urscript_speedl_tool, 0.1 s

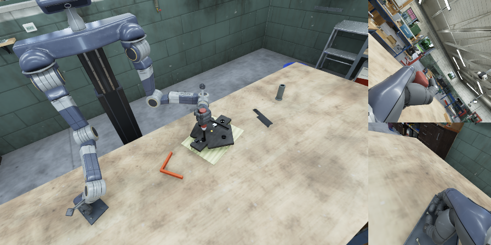R -578 830 318, -14 96 -26, -90 -2 44, 1, tips 18 35 106, 18 59 108, 6 44 74, -10 40 66, -21 39 60. L -22 564 617, -69 -14 -71, -73 9 68, 0, tips 36 -63 102, 19 -35 72, 5 -34 71, -9 -31 65, -21 -30 63. Base. Camera 829, -8 68 73, 99 12 0

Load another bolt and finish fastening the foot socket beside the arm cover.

speedl(in_tool([0.000, 0.000, 0.000, 0.00, 0.00, 0.00]), a=5) # right
rq_move(251) # right
set_thumb([0.000, 0.000, 0.000]) # right
set_index([0.000, 0.000, 0.000]) # right
set_middle([0.000, 0.000, 0.000]) # right
set_ring([0.000, 0.000, 0.000]) # right
set_little([0.000, 0.000, 0.000]) # right
speedl(in_tool([0.000, 0.000, 0.000, 0.00, 0.00, 0.00]), a=5) # left
rq_move(254) # left
set_thumb([0.000, 0.000, 0.000]) # left
set_index([0.000, 0.000, 0.000]) # left
set_middle([0.000, 0.000, 0.000]) # left
set_ring([0.000, 0.000, 0.000]) # left
set_little([0.000, 0.000, 0.000]) # left
set_base([0.000, 0.000, 0.00])
